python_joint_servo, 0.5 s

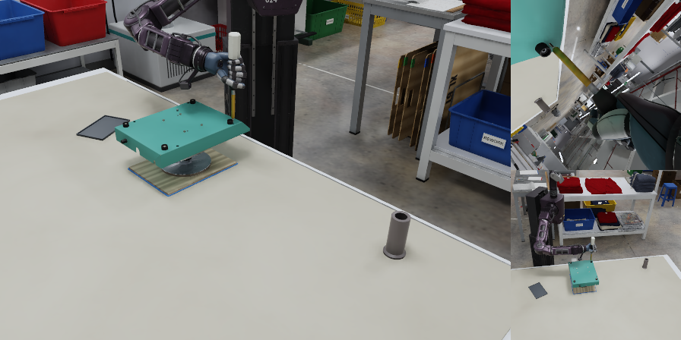R joints 12 61 -21 105 -52 26 15, 535 -227 261, 98 18 -5, -19 97 -16, 0, tips 29 54 86, 17 32 57, 5 30 57, -8 27 53, -18 26 51. Torso joints 710. Base. Camera 1664 -489 705, -83 22 -51, 25 97 1
arm.servo_j([0.211, 1.060, -0.360, 1.831, -0.900, 0.458, 0.258])
arm.gripper.move(0.000)
arm.move_thumb(0.029, 0.054, 0.086)
arm.move_index(0.017, 0.032, 0.057)
arm.move_middle(0.005, 0.030, 0.057)
arm.move_ring(-0.008, 0.027, 0.053)
arm.move_little(-0.018, 0.026, 0.051)
torso.move(0.710)
base.move(0.000, 0.000, 0.000)

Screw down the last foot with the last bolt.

arm.servo_j([0.306, 0.995, -0.353, 1.685, -0.824, 0.778, 0.149])
arm.move_thumb(0.029, 0.056, 0.085)
arm.move_index(0.017, 0.039, 0.048)
arm.move_middle(0.005, 0.040, 0.051)
arm.move_ring(-0.009, 0.038, 0.046)
arm.move_little(-0.019, 0.036, 0.039)
